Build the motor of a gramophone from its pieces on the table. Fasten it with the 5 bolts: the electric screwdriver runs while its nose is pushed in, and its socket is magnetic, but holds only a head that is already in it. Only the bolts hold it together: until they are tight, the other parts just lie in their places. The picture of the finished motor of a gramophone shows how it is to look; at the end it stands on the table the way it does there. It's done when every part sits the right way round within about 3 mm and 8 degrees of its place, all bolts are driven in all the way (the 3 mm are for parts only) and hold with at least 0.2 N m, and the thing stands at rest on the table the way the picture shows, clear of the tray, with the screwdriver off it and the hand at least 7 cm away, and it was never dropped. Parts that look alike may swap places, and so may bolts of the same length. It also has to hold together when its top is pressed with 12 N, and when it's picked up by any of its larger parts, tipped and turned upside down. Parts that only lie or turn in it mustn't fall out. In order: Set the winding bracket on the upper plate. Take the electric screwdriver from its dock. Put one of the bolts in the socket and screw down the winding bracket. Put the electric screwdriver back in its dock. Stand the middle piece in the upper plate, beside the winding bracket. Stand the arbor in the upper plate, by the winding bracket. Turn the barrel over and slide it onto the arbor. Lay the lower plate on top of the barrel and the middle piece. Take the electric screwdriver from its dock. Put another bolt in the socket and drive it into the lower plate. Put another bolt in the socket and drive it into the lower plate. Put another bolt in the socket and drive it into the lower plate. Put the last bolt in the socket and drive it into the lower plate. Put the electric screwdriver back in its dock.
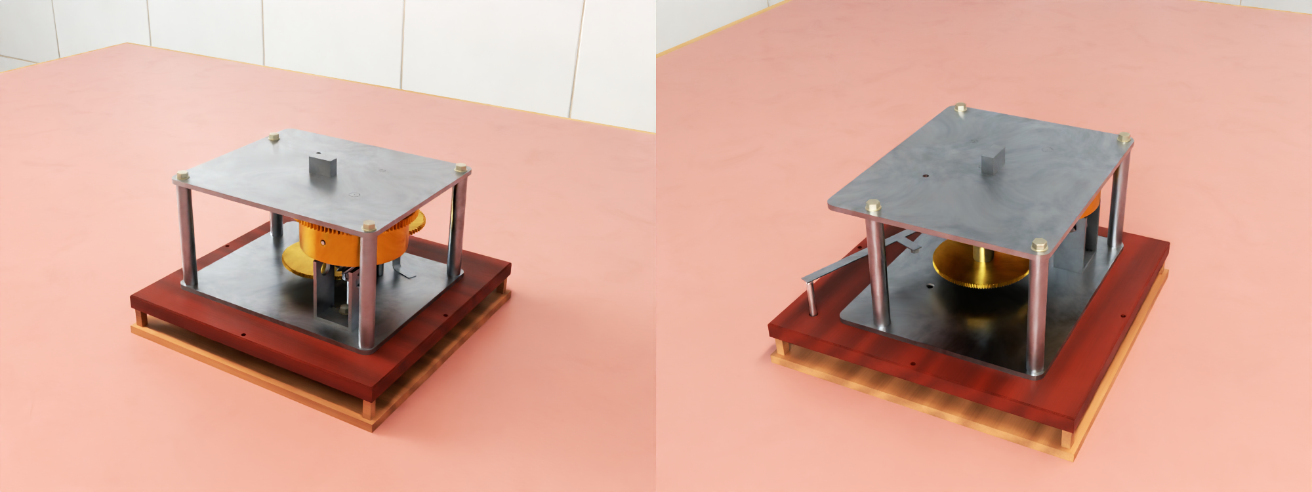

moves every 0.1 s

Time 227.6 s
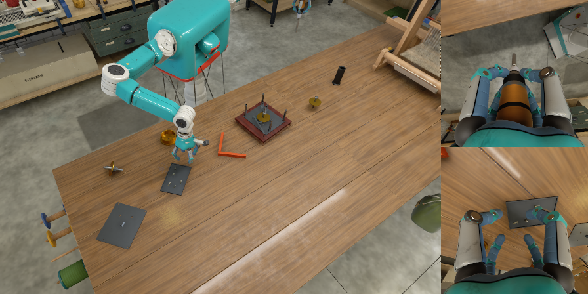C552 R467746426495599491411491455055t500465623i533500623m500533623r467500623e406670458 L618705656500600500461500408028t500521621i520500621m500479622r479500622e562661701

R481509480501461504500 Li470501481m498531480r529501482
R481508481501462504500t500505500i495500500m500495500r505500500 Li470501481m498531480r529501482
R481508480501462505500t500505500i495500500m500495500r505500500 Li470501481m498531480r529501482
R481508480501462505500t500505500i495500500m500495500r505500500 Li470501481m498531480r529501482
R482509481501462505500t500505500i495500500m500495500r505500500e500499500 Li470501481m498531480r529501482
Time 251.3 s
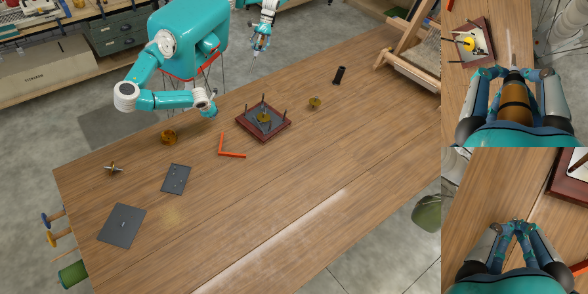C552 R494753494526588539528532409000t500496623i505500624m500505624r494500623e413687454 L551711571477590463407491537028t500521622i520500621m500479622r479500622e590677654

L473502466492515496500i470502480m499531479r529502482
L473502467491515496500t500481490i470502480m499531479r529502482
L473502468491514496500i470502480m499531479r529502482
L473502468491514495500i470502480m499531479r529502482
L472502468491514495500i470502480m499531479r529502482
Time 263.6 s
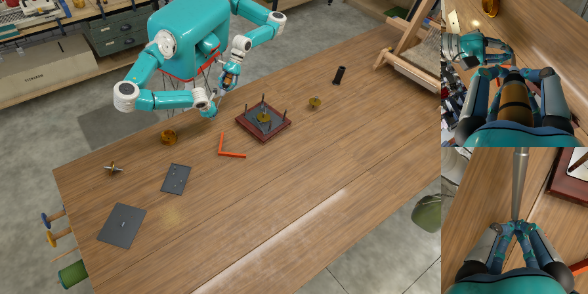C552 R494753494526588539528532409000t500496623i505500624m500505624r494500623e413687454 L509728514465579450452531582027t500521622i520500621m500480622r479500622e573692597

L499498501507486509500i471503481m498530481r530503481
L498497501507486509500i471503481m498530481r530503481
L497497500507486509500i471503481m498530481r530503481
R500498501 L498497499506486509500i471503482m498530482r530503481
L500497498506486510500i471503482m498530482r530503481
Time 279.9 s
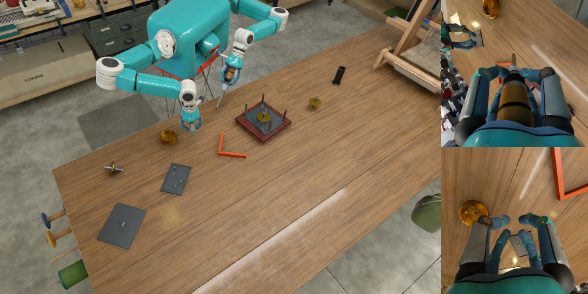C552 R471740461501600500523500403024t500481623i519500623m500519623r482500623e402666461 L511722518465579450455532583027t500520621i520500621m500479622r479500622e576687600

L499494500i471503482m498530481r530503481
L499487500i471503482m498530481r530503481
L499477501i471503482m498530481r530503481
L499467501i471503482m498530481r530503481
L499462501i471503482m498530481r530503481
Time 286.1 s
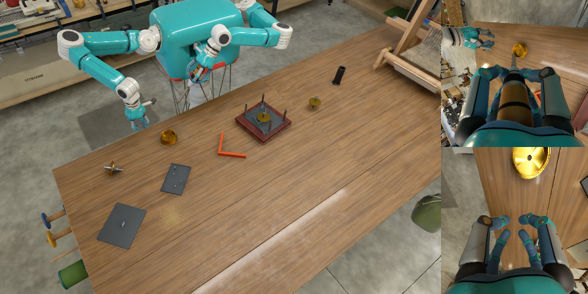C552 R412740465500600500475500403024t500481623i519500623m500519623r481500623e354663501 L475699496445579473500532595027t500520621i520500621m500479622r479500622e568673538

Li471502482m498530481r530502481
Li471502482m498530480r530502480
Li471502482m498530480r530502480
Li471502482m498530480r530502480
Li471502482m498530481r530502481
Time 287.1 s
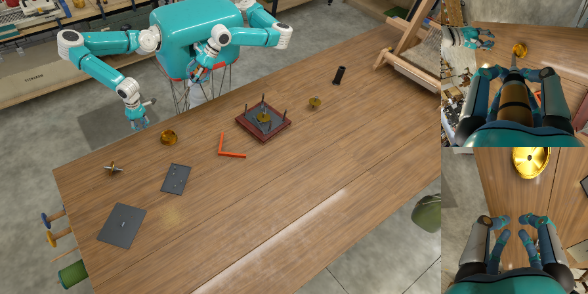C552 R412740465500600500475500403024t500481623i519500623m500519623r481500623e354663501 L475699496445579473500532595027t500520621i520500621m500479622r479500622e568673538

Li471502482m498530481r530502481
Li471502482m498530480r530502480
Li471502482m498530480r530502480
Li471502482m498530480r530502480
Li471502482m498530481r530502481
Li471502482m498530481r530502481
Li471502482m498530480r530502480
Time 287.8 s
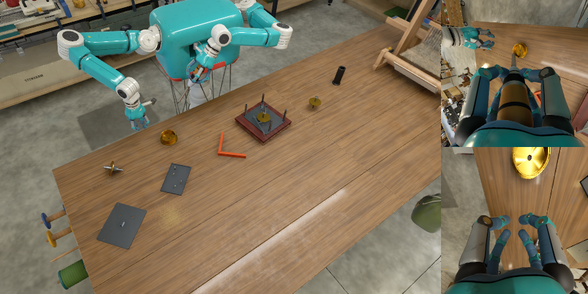C552 R412740465500600500475500403024t500481623i519500623m500519623r481500623e354663501 L475699496445579473500532595027t500520621i520500621m500479622r479500622e568673538

Li471502482m498530480r530502480
Li471502482m498530480r530502480
Li471502482m498530480r530502480
Li471502482m498530480r530502480
Li471502482m498530481r530502481
Li471502482m498530481r530502481
Li471502482m498530480r530502480
Li471502482m498530480r530502480
Li471502482m498530480r530502480
Li471502482m498530480r530502480
Li471502482m498530480r530502480
Li471502482m498530480r530502480
Li471502482m498530480r530502480
Li471502482m498530480r530502480
Li471502482m498530480r530502480
L502497502i471502482m498530480r530502480
L510497503501499498500i471502482m498530480r530502480
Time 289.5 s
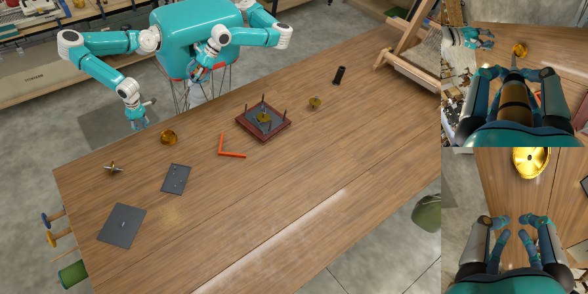C552 R412740465500600500475500403024t500481623i519500623m500519623r481500623e354663501 L475699496445579473500532595027t500520621i520500621m500479622r479500622e569673538

L519496505503498497500i471502482m498530480r530502480
L529496508505497496500i471502482m498530481r530502481
L535496510506496495500i471502482m498530481r530502481
L536495510506496494500i471502482m498530480r530502480
L536495509506496493500i471502482m498530480r530502480
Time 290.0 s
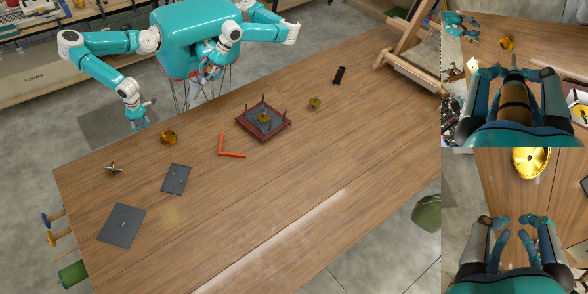C552 R412740465500600500475500403024t500481623i519500623m500519623r481500623e354663501 L491699500454586477496524597027t500520621i520500621m500479622r479500622e578671543

L536495509506496493500i471502482m498530480r530502480
L537495510506496494500i471502482m498530480r530502480
L537496509505496494500i471502482m498530481r530502481
L536497508505495493500i471502482m498530481r530502481
L535497508506495493500i471502482m498530480r530502480
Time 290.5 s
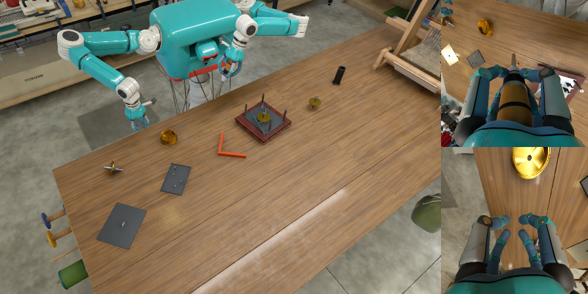C552 R412740465500600500475500403024t500481623i519500623m500519623r481500623e354663501 L512698504467593483490514598027t500520621i520500621m500479622r479500622e588668551

L536498508505496493500i471502482m498530480r530502480
L536499509505496493500i471502482m498530480r530502480
L535499510505495493500i471502482m498530481r530502481
L535498509505495493500i471502482m498530481r530502481
L536498509505495493500i471502482m498530480r530502480
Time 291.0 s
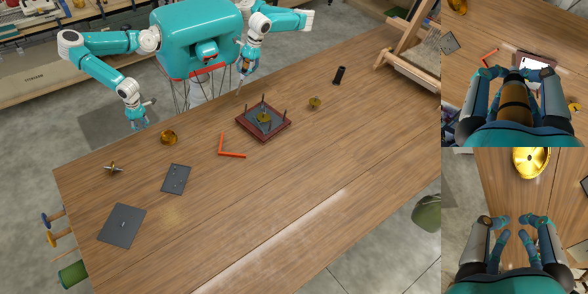C552 R412740465500600500475500403024t500481623i519500623m500519623r481500623e354663501 L532698509480598490483507598027t500520621i520500621m500479622r479500622e596665559

L537498509505495493500i471502482m498530480r530502480
L536499508504495493500i471502482m498530480r530502480
L534500508504495493500i471502482m498530481r530502481
L531501508504495493500i471502482m498530481r530502481e508494513
L529504506504495492500i471502482m498530480r530502480
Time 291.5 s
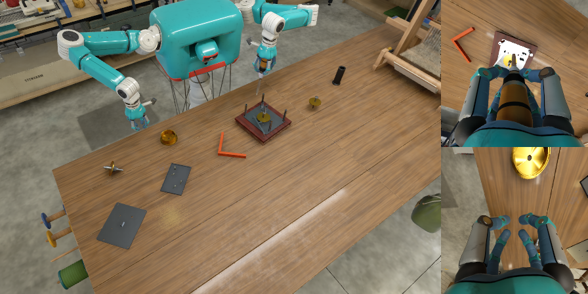C552 R413740465500600500475500403024t500481623i519500623m500519623r481500623e354663501 L552700513494600497474501597027t500520621i520500621m500479622r479500622e602664567

L523508504504496493500i471502482m498530480r530502480
L510512502503497495500i471502482m498530481r530502481
L501511501501498496500i471502482m498530481r530502481
L498506501i471502482m498530481r530502481
Li471502482m498530481r530502481
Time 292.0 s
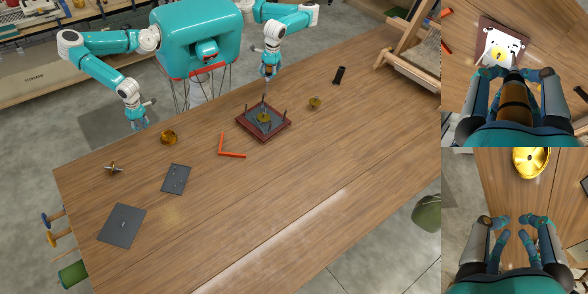C552 R412740465500600500475500403024t500481623i519500623m500519623r481500623e354662501 L559706514503600501469500595027t500520621i520500621m500479622r479500622e602665568

L499497501i471502482m498530481r530502481
Li471502482m498530481r530502481
Li471502482m498530481r530502481
Li471502482m498530481r530502481
Li471502482m498530481r530502481
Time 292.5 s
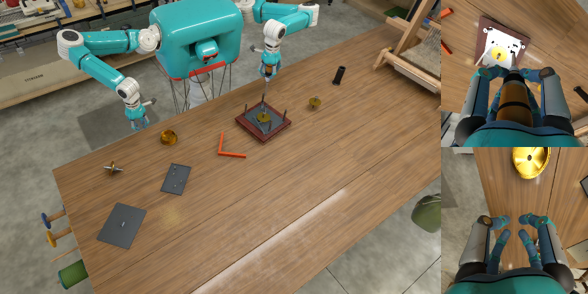C552 R412740465500600500475500403024t500481623i519500623m500519623r481500623e354662501 L558706514503600501469500595027t500520621i520500621m500479622r479500622e602665568

Li471502482m498530481r530502481
Li471502482m498530481r530502481
Li471502482m498530481r530502481
Li471502482m498530481r530502481
Li471502482m498530481r530502481
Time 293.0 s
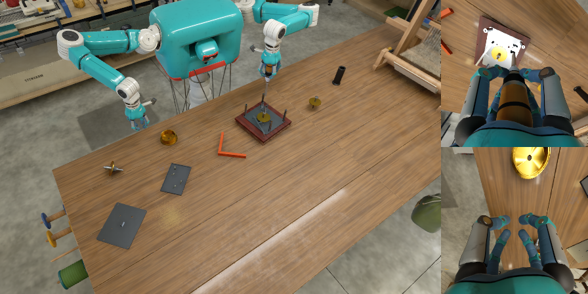C552 R412740465500600500475500403024t500481623i519500623m500519623r481500623e354662501 L558706514503600501469500595027t500520621i520500621m500479622r479500622e602665568

Li471502482m498530481r530502481
Li471502482m498530481r530502481
Li471502482m498530481r530502481
Li471502482m498530481r530502481
Li471502482m498530481r530502481
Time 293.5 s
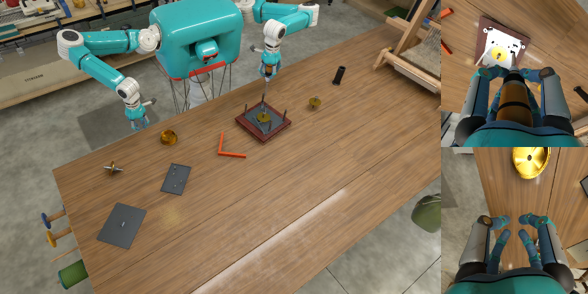C552 R412740465500600500475500403024t500481623i519500623m500519623r481500623e354662501 L558706514503600501469500595027t500520621i520500621m500479622r479500622e602665568

Li471502482m498530481r530502481
Li471502482m498530481r530502481
Li471502482m498530481r530502481
Li471502482m498530481r530502481
Li471502482m498530481r530502481
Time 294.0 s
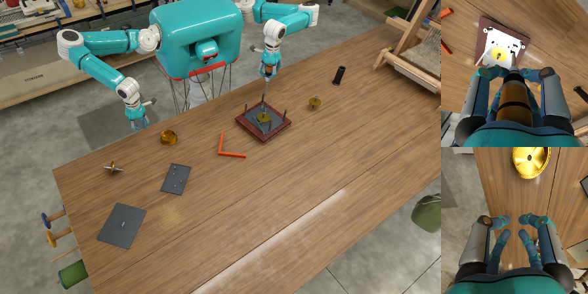C552 R412740465500600500475500403024t500481623i519500623m500519623r481500623e354662501 L558706514503600501469500595027t500520621i520500621m500479622r479500622e602665568

Li471502482m498530481r530502481
Li471502482m498530481r530502481
Li471502482m498530481r530502481
Li471502482m498530481r530502481
Li471502482m498530481r530502481
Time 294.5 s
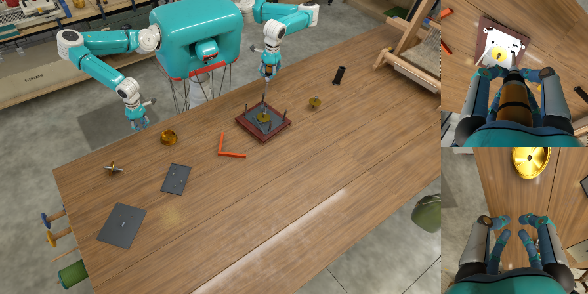C552 R412740465500600500475500403024t500481623i519500623m500519623r481500623e354662501 L558706514503600501469500595027t500520621i520500621m500479622r479500622e602665568

Li471502482m498530481r530502481
Li471502482m498530481r530502481
Li471502482m498530481r530502481
Li471502482m498530481r530502481
Li471502482m498530481r530502481
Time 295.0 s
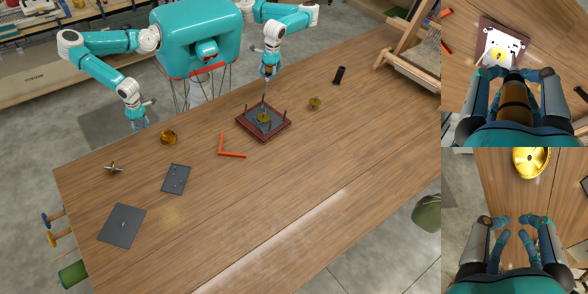C552 R412740465500600500475500403024t500481623i519500623m500519623r481500623e354662501 L558706514503600501469500595027t500520621i520500621m500479622r479500622e602665568

Li471502482m498530481r530502481
Li471502482m498530481r530502481
Li471502482m498530481r530502481
Li471502482m498530481r530502481
Li471502482m498530481r530502481
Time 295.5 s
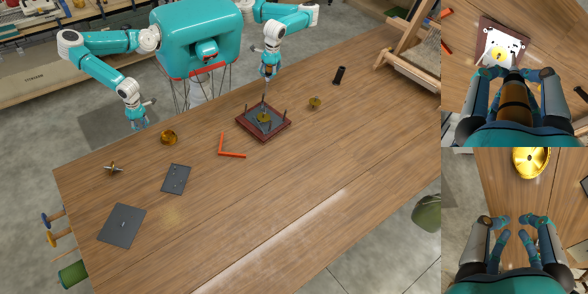C552 R412740465500600500475500403024t500481623i519500623m500519623r481500623e354662501 L558706514503600501469500595027t500520621i520500621m500479622r479500622e602665568

Li471502482m498530481r530502481
Li471502482m498530481r530502481
Li471502482m498530481r530502481
Li471502482m498530481r530502481
Li471502482m498530481r530502481
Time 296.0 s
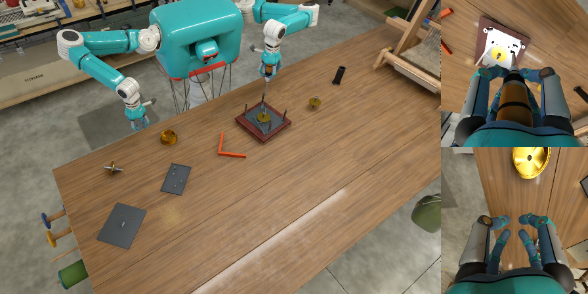C552 R412740465500600500475500403024t500481623i519500623m500519623r481500623e354662501 L558706514503600501469500595027t500520621i520500621m500479622r479500622e602665568

Li471502482m498530481r530502481
Li471502482m498530481r530502481
Li471502482m498530481r530502481
L500502500i471502482m498530481r530502481
L500509499i471502482m498530481r530502481
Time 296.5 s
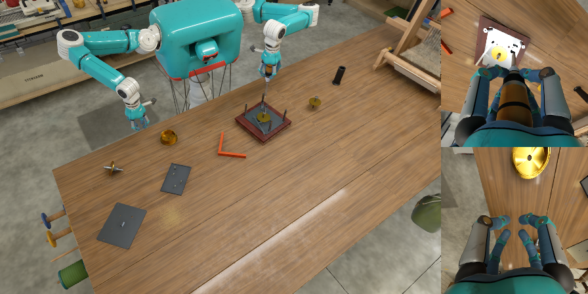C552 R412740465500600500475500403024t500481623i519500623m500519623r481500623e354662501 L558707513503600501469500595027t500520621i520500621m500479622r479500622e603665568

L499516499i471502482m498530481r530502481
L499521499i471502482m498530481r530502481
L500523500i471502482m498530481r530502481
L501522500i471502482m498530481r530502481
L500517500t500481490i471502482m498530481r530502481
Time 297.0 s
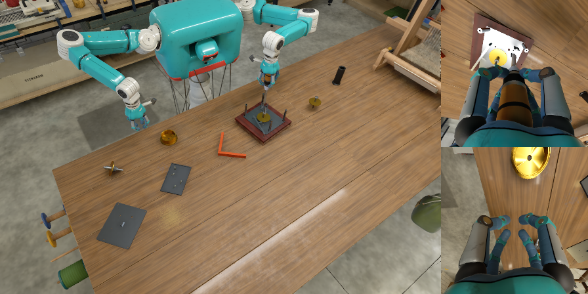C552 R412740465500600500475500403024t500481623i519500623m500519623r481500623e354662501 L559719513503600501469500595027t500520621i520500621m500479622r479500622e603672567

L499511501i471502482m498530481r530502481
L499505501i471502482m498530481r530502481
Li471502482m498530481r530502481
Li471502482m498530481r530502481
Li471502482m498530481r530502481
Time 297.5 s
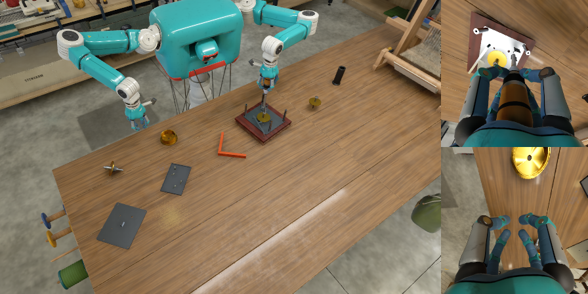C552 R412740465500600500475500403024t500481623i519500623m500519623r481500623e354662501 L559723513503600501469500595027t500520622i520500621m500480622r479500622e604674567

Li471502482m498530481r530502481
Li471502482m498530481r530502481
Li471502482m498530481r530502481
Li471502482m498530481r530502481
Li471502482m498530481r530502481
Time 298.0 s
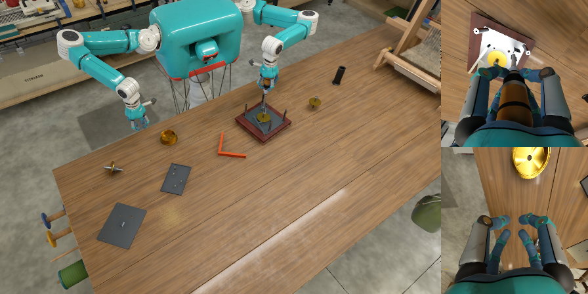C552 R412740465500600500475500403024t500481623i519500623m500519623r481500623e354662501 L558723513503600501469500595027t500520622i520500621m500480622r479500622e604674567

Li471502482m498530481r530502481
Li471502482m498530481r530502481
Li471502482m498530481r530502481
Li471502482m498530481r530502481
Li471502482m498530481r530502481
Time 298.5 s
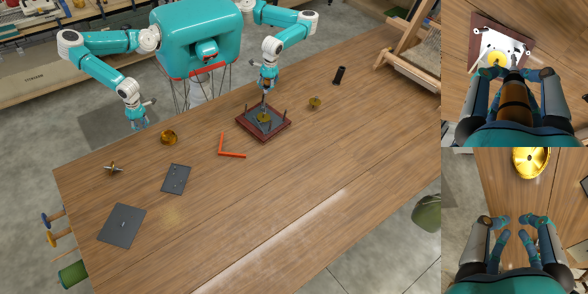C552 R412740465500600500475500403024t500481623i519500623m500519623r481500623e354662501 L559723513503600501469500595027t500520622i520500621m500480622r479500622e604674567

Li471502482m498530481r530502481
Li471502482m498530481r530502481
Li471502482m498530481r530502481
Li471502482m498530481r530502481
Li471502482m498530481r530502481
